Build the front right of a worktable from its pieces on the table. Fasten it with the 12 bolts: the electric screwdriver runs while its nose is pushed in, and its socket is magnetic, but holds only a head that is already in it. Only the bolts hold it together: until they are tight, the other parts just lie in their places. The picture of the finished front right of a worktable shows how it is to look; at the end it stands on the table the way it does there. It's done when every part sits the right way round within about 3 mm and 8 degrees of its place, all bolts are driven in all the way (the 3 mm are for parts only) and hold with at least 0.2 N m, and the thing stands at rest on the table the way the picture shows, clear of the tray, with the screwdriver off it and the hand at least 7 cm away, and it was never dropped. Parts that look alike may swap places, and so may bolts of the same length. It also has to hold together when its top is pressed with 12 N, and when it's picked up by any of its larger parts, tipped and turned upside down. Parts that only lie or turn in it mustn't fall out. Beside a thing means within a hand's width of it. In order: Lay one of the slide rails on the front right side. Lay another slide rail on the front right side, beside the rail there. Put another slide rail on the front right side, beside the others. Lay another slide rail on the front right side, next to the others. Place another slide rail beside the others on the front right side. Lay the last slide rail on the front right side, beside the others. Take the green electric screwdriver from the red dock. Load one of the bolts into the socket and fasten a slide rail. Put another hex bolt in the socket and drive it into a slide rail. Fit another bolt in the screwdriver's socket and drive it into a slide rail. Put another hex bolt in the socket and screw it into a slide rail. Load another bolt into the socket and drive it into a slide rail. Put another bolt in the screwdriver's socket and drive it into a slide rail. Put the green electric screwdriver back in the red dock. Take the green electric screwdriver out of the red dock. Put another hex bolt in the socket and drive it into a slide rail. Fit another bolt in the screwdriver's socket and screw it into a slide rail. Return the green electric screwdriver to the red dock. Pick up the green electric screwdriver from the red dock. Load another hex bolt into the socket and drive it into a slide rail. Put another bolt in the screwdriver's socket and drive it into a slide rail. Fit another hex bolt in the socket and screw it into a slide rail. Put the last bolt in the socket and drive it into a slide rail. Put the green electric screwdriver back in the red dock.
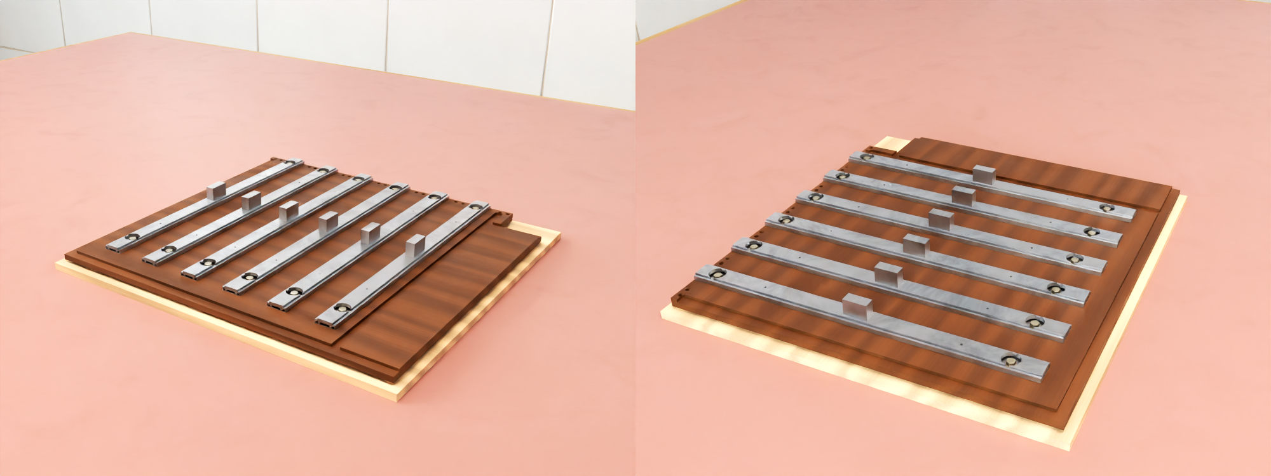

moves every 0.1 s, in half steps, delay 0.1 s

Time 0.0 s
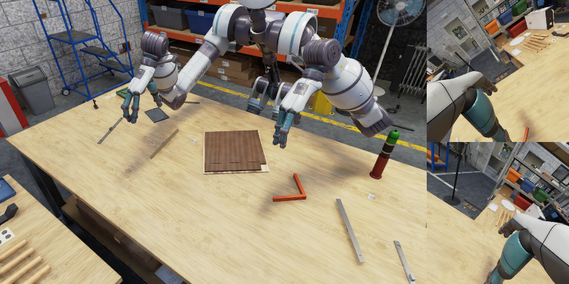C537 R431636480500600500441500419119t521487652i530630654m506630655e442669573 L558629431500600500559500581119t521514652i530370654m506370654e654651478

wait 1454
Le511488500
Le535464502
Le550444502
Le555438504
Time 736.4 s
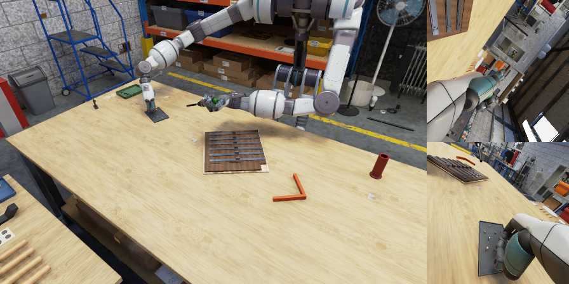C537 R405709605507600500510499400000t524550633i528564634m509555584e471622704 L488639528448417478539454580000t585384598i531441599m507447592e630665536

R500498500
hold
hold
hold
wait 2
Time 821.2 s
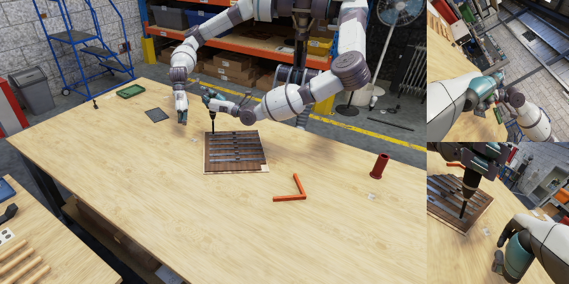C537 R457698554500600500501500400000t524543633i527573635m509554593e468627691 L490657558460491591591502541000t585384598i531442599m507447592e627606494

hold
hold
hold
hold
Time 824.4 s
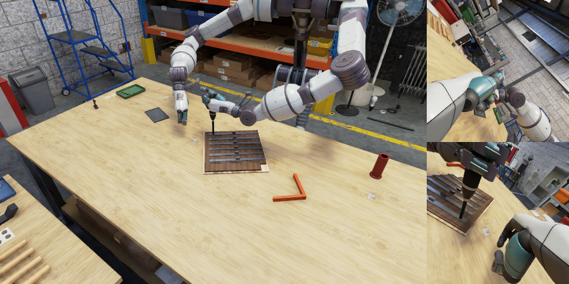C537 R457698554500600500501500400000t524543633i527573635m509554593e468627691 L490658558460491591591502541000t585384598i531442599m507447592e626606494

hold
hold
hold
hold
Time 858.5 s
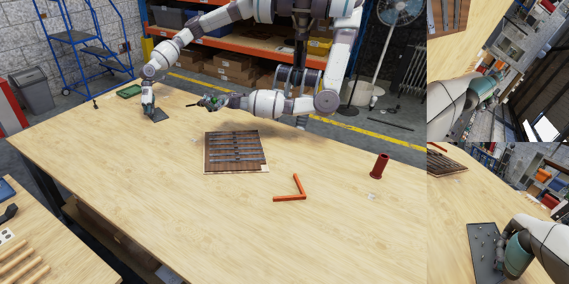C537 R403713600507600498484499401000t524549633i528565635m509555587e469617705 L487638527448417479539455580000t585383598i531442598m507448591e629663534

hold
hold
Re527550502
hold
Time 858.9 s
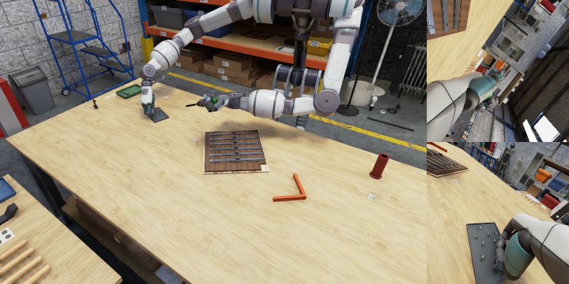C537 R402712600506600498484499401000t524549633i528565635m509555584e469617704 L487638527448417479539455580000t585383598i531442598m507448591e629663534

R502500502500502500500
R500490500
R500486500
R500482500
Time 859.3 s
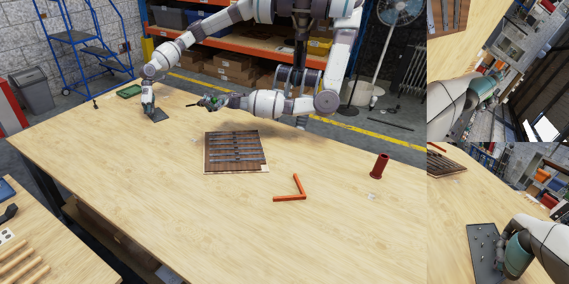C537 R403711600506600498483499401000t524549633i528564635m509555584e472622705 L487638527448418479539455580000t585383598i531442598m507448591e629663534

R502486500
hold
hold
hold
hold
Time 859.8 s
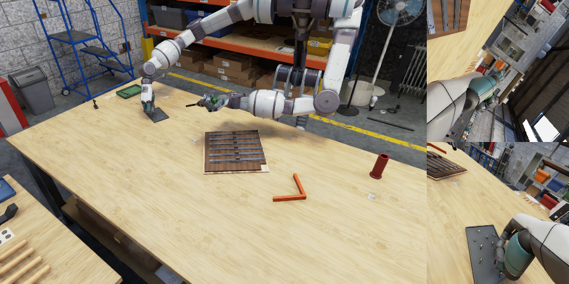C537 R403709600506600498483499401000t524549633i528564635m509555584e472620706 L487638527448418479539455580000t585383598i531442598m507448591e629663534

hold
Rt501503499
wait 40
R500488500
R500470498
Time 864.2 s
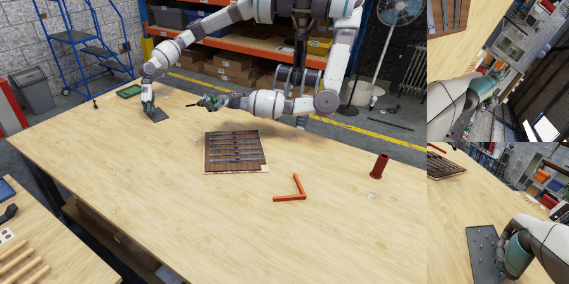C537 R403709600506600498483499401000t524549633i528565635m509555584e472620706 L487638527448417479539455580000t585383598i531442598m507448591e629663534

R507462494505504497500
R518468488514510489500
R527478482519514485500
R528484477519514485500
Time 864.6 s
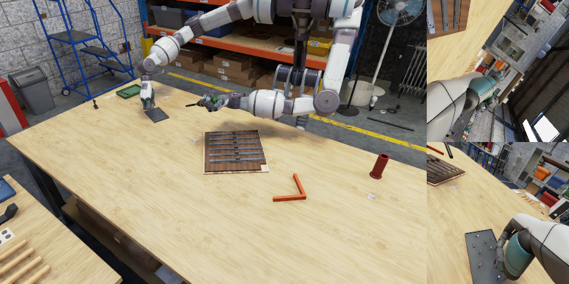C537 R405703598510599502480504402000t524549633i528565635m509555584e469614706 L487638527448417479539455580000t585383598i531442598m507448591e629663534

R528490479519514485500
R526492480521516485500
R526490480521516485500
R528490479519516485500
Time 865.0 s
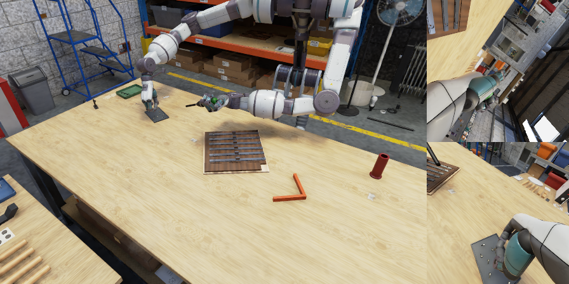C537 R411700594522596515471521407000t524549633i528565635m509555584e464610701 L487638527448417479539455580000t585383598i531442598m507448591e629663534

R528492479519514485500
R528492479519514485500
R530492479521516485500
R530492479521516485500
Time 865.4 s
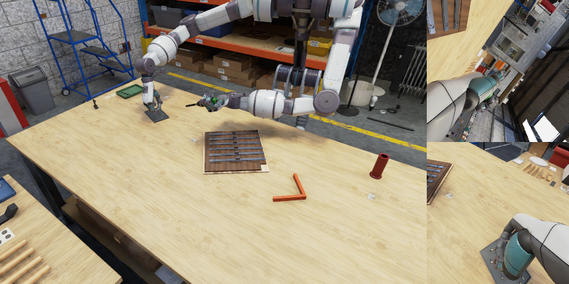C537 R418698590535590525464538415000t524549633i528565635m509555584e462612694 L487638527448417479539455580000t585383598i531442598m507448591e629663534

R529490481519514485500
R529490481519514485500
R529490483521514485500
R529492483521514485500
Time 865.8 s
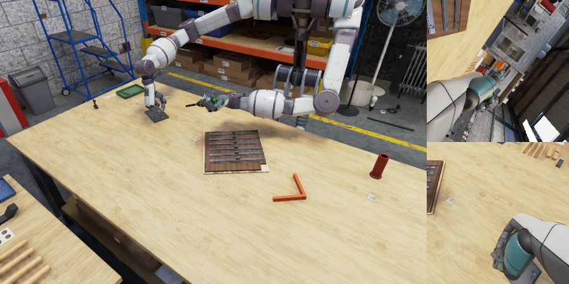C537 R425696587548581533460554426000t524549633i528565635m509555584e461617686 L487638527448417479539455580000t585383598i531442598m507448591e629663534

R527494484518512488500
R522496487514510491500
R513496493511508493500
hold
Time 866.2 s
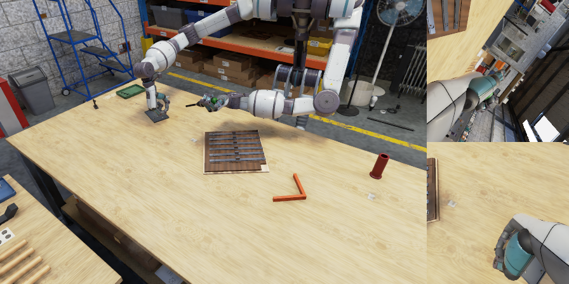C537 R431694584558572538459567438000t524549633i528565635m509555584e461620679 L487638527448418479539454580000t585383598i531442598m507448591e629663534

hold
R502500500
hold
hold
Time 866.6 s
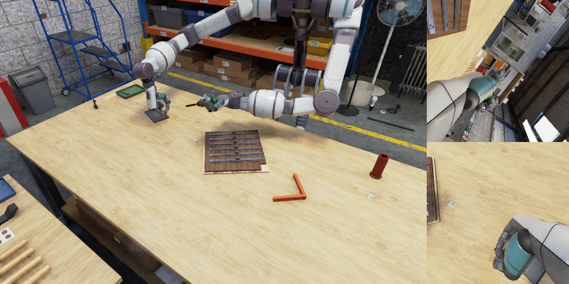C537 R431694583560570539459569440000t524549633i528565635m509555584e461621678 L487638527448417479539455580000t585383598i531442598m507448591e629663534

R500500500
Rt501502498
hold
hold
Rt501503499
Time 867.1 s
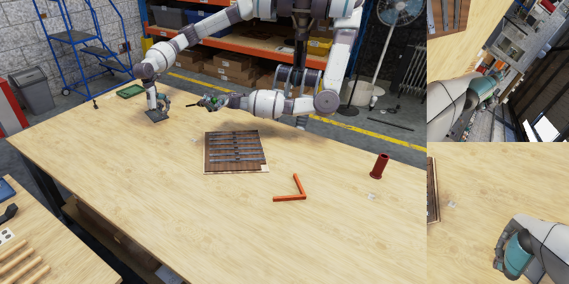C537 R431694583560570539459569440000t524549633i528564635m509555584e461621678 L487638527448418479539455580000t585383598i531442598m507448591e629663534

hold
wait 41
R502498500
R510496492498502500500
R518490482495502503500
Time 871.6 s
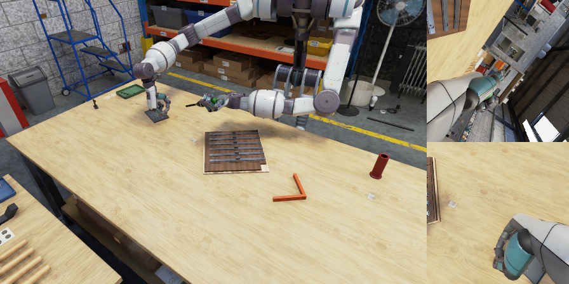C537 R432694583560570539458569440000t524549633i528565635m509555584e461621678 L487638527448418479539455580000t585383598i531442598m507448591e629663534

R531482473493504506500
R538474467493504506500
R542472466493504506500
R540472467493504506500
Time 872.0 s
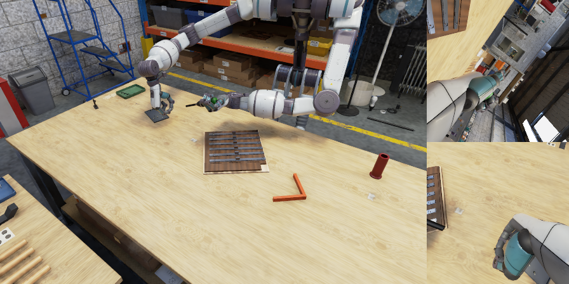C537 R439690577558574534454564438000t524549633i528565635m509555584e461621680 L487638527448417479539455580000t585383598i531442598m507448591e629663534

R540470469493506506500
R542470468493506506500
R544472468491504506500
R544476470491504504500
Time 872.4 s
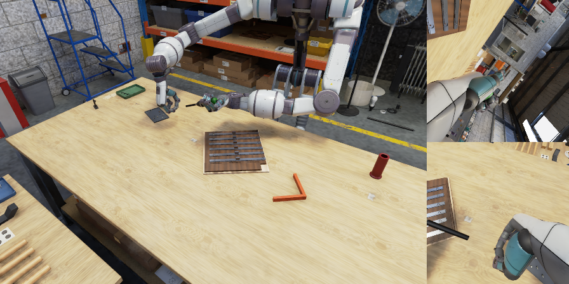C537 R447684569555578528449559437000t524549633i528565635m509555584e461620681 L487638527448417479539455580000t585383598i531442598m507448591e629663534

R537478473495504503500
R532480477e498498492
R524484478498500500500
R516488482
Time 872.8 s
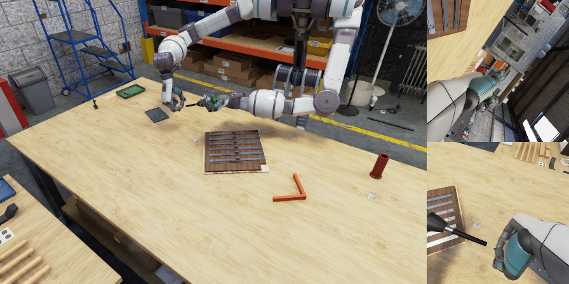C537 R455679564554581524446555436000t524549633i528565635m509555584e461620681 L487638527448417479539455580000t585383598i531442598m507448591e629663534

R510496490
R503496497
R500496500
hold
